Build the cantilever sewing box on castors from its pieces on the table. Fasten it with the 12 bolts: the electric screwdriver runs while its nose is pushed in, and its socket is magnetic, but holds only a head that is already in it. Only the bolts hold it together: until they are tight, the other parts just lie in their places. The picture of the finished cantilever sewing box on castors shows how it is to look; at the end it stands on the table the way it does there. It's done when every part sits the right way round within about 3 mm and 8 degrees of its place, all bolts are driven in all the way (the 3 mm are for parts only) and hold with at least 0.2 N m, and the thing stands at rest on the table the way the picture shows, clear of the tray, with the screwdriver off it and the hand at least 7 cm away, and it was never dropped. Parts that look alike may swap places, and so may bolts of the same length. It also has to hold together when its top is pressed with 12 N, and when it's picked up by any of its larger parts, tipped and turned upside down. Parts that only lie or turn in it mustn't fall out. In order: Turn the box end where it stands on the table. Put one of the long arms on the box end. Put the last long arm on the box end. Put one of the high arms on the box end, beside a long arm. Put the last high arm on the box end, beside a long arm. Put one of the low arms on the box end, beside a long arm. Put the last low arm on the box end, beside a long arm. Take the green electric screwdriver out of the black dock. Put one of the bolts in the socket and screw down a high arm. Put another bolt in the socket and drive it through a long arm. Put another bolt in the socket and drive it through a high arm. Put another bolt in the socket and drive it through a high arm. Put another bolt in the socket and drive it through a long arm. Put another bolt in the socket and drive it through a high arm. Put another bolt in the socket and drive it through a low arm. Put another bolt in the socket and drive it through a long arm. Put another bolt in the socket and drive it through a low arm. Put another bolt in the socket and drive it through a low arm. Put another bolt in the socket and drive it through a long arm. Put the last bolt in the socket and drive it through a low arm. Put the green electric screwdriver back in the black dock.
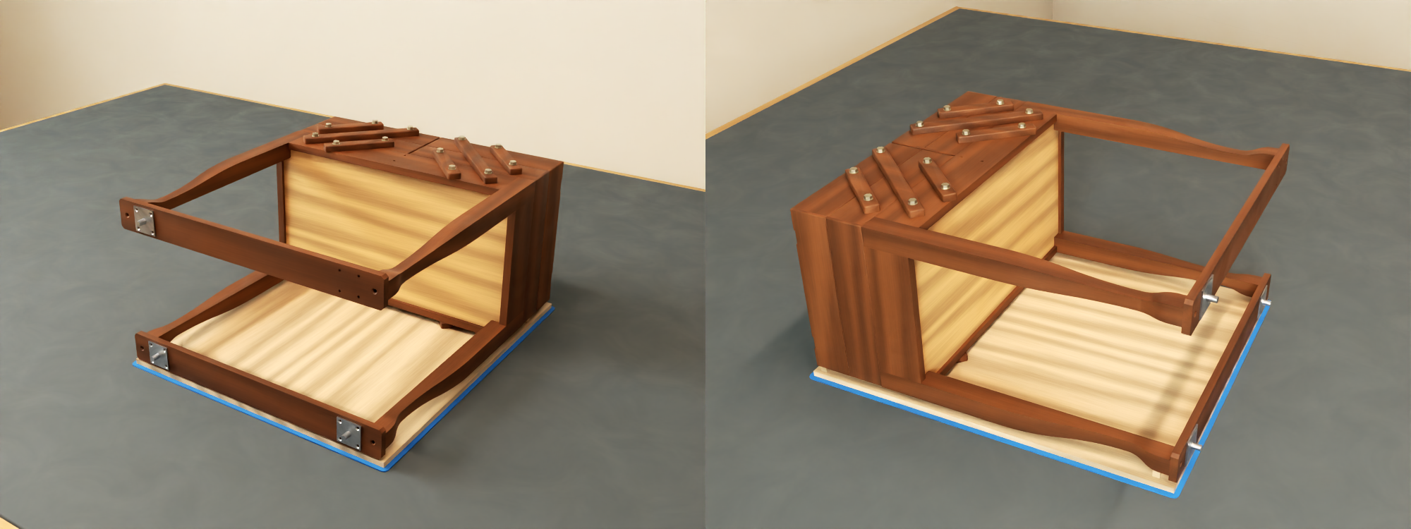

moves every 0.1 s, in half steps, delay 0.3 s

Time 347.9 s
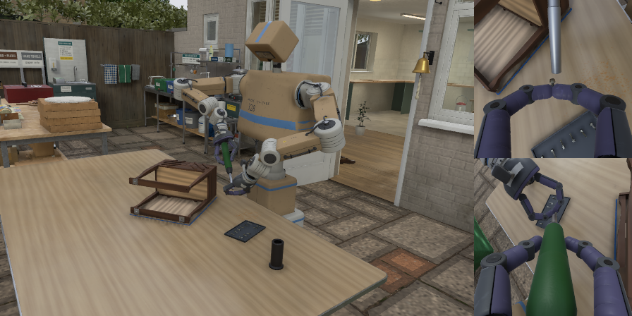C515 R494602615522566428412545514023t500481645i500520647e435537699 L500629587459571557589518541000t500506629i500493630e579555541

L501492506
L501494506
Rt500528485 L499494504
hold
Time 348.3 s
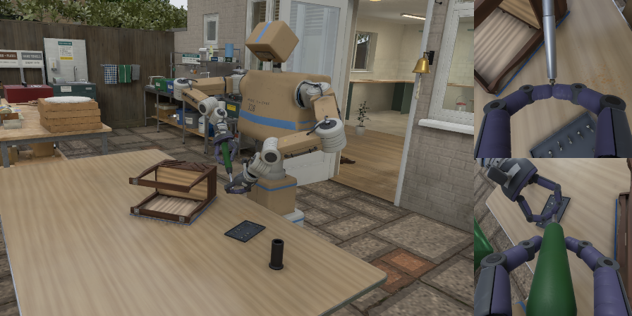C515 R494602615522566428412545514023t500481645i500520647e435537699 L501628589459571557589518541000t500506629i500493630e580555541

Ri500460478
hold
hold
Ri500461479
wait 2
Ri500460478
hold
R501496503499502497500 L502496504
R501496503503506492500i500461479 L501496506
R501494503504514486500
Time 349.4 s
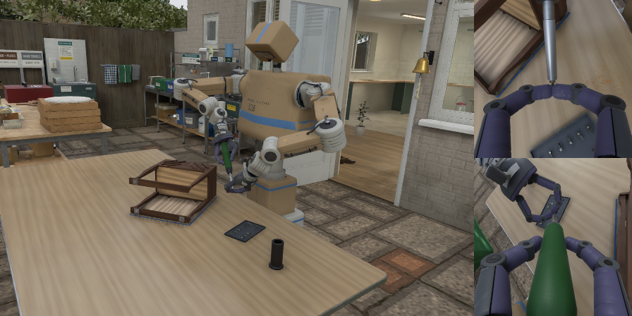C515 R494602615522566428412545514023t500481645i500520647e435537699 L500628589459571558589518541000t500506629i500493630e580555541

R501494503504520479500t500528486 L498494506
R501496503505524474500
R501496503509526472500
R501498503509526472500
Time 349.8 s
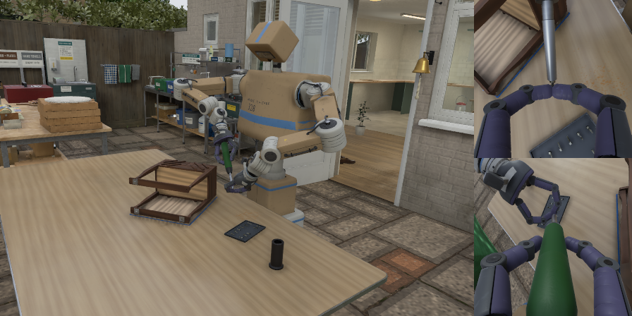C515 R494602615522566428416550520023t500481645i500520647e435538699 L500627589459571557589518541000t500506629i500493630e580555541

R502496501506526473500
R501496503506526473500
R501496503508526474500
R501496503508526474500
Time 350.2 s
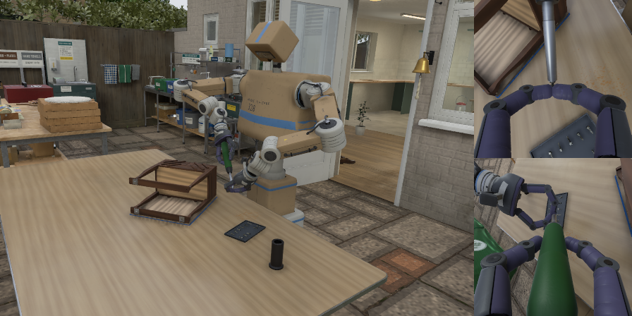C515 R494602615521565427435565540023t500481645i500520647e435540700 L500627590459571558589518541000t500506629i500493630e580555541

R501494503506526473500i500460478
R501494503506526473500
R501496503506526473500i500461479
R501496503506526473500
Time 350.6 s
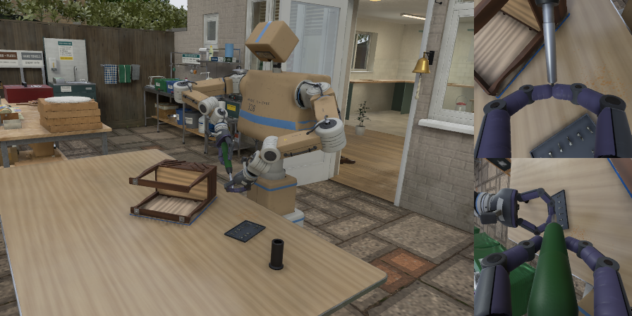C515 R493602615521565427458573554023t500481645i500520647e435542700 L500627590459571558589518541000t500506629i500493630e580555541

R501496503507526471500e500498500
R501494503509526472500
R501494503508526474500
R501496503506526473500
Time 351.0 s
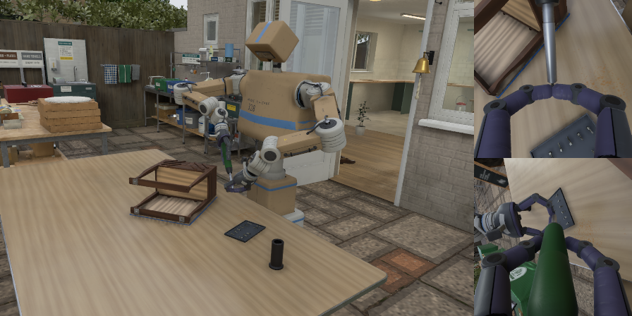C515 R493602615520565427481576562023t500481645i500520647e435543700 L500627589459571558589518541000t500506629i500493630e580555541

R499496504506526473500
R499496504506524476500
R501496503506524476500i500460478 Lt500493495i500514490
R501496503504520479500 Lt500495497i500510493
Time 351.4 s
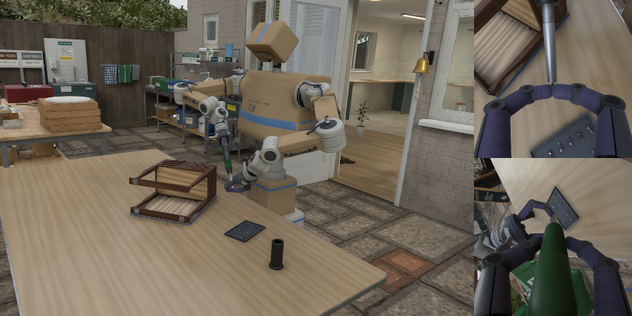C515 R493602615519566427511572568023t500481645i500520647e435543700 L500627589459571558589518541000t500506629i500493630e580555541

R501496503503514485500 Lt500498499i500507496
R501494503501506496500
R501494503498496506500t500527486 Lt500497498i500507495
R501496503496488514500 L502496504i500508495
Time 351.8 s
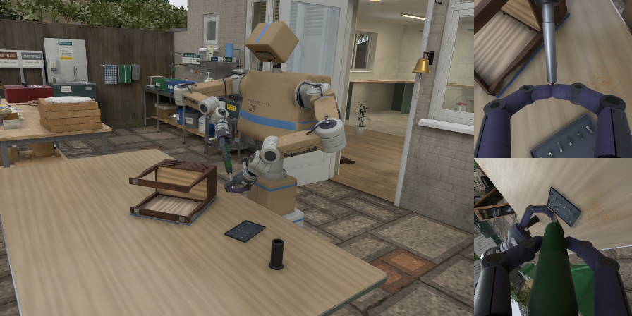C515 R493602615519566427531566568023t500481645i500520647e435544700 L500627589459571557589518541000t500506629i500493630e580555541

R499496504496488514500 L501496506t500496498i500509494
R499496504496492509500 Lt500495497
R501496503497496505500 Li500510493
L499496504i500511492
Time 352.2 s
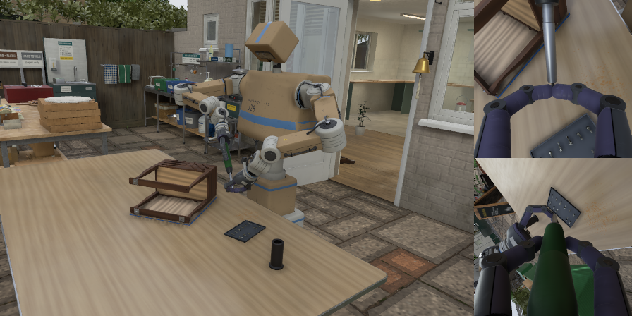C515 R493602615519566427523569569023t500481645i500520647e435544700 L500627590459571557589518541000t500506630i500493630e580555541

R501496503 Lt500494496i500512492
Li500512491
Lt500493496i500513491
Lt500493495i500514490
Lt500492495
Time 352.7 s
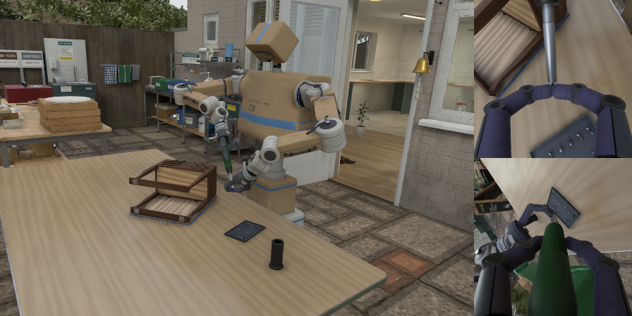C515 R493602615519566427520570568023t500481645i500520647e435544700 L500627590459571557589518541000t500506629i500493630e580555541

Li500515489
Lt500491494i500516488
Li500517488
Li500517487
hold
hold
hold
Rt500527487
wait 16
Lt500495497i500510494
Lt500499500i500501500
Ri500460477 Lt500502500i500498500
Lt500504500i500496500
Lt500507500i500494500
Li500494500
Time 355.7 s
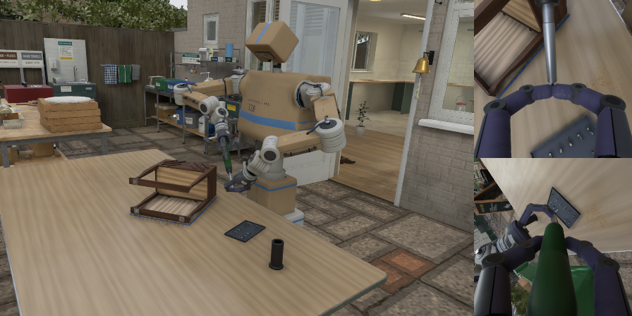C515 R493602615519566427520570569023t500481645i500520647e435544700 L500627590459571558589518541000t500507630i500493631e580555541

Ri500459477 L501498503i500496500
Li500499500
L504500498
R501492506 L507504486498498499500
